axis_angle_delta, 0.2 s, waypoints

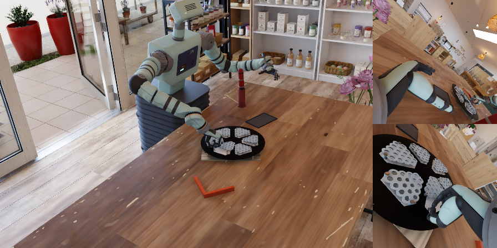R 535 -370 40, -3 -3 -100, 80 60 -4, 0, tips 15 31 90, 16 45 92, 5 37 55. L 476 296 155, 0 -100 -3, -100 0 10, 81, tips 13 10 103, 18 -88 105, 4 -90 106. Base. Camera 1387 -1623 1007, -55 68 -48, 80 60 -7

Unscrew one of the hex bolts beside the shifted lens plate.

right position: 0.0 0.0 -0.1; rotation: 0.04 0.00 1.00 13.0; thumb: 0.0 0.3 -0.2; index: 0.0 -0.4 -0.2; middle: 0.0 0.0 0.0
left position: 0.0 -0.1 0.0; rotation: 0.02 -0.79 0.61 0.2; thumb: 0.0 -0.1 0.0; index: 0.0 -0.1 0.0; middle: 0.0 0.0 0.0
base: 0.0 0.0 0.0
